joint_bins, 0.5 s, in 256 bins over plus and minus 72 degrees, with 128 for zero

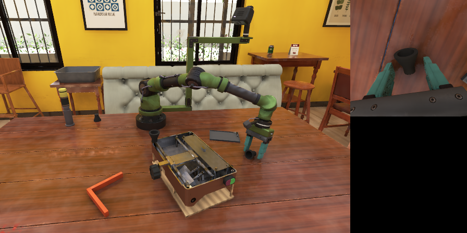R joints -38 67 39 52 -74 93 -76, 364 433 21, 9 -16 -98, -87 -50 0, 58. Camera 1075 -5 535, -90 12 -42, 13 99 1

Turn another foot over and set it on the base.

160 124 148 153 147 99 129 158
